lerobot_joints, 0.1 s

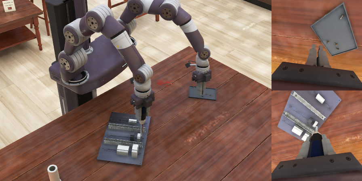R joints -3 17 22 100 0 41 18, 440 -168 175, 1 0 -100, 26 97 0, 33. L joints 15 29 48 67 22 33 -50, 510 261 54, 15 -17 -97, 30 95 -11, 9. Torso joints 664. Base. Camera 1071 -1062 1218, -46 62 -64, 80 60 1
{"right_j1.pos": -3.1, "right_j2.pos": 17.4, "right_j3.pos": 21.5, "right_j4.pos": 100.1, "right_j5.pos": 0.2, "right_j6.pos": 40.6, "right_j7.pos": 18.0, "right_grip.pos": 35, "left_j1.pos": 14.6, "left_j2.pos": 29.0, "left_j3.pos": 47.7, "left_j4.pos": 66.6, "left_j5.pos": 21.8, "left_j6.pos": 32.7, "left_j7.pos": -49.8, "left_grip.pos": 10, "t1.pos": 664.1, "forward.pos": 0.0, "left.pos": 0.0, "turn_left.pos": 0.0}

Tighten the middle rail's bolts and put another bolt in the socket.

{"right_j1.pos": -3.2, "right_j2.pos": 17.3, "right_j3.pos": 21.5, "right_j4.pos": 100.1, "right_j5.pos": 0.2, "right_j6.pos": 40.7, "right_j7.pos": 18.0, "right_grip.pos": 0, "left_j1.pos": 15.6, "left_j2.pos": 29.5, "left_j3.pos": 48.7, "left_j4.pos": 65.0, "left_j5.pos": 20.5, "left_j6.pos": 30.1, "left_j7.pos": -57.5, "left_grip.pos": 10, "t1.pos": 664.3, "forward.pos": 0.0, "left.pos": 0.0, "turn_left.pos": 0.0}
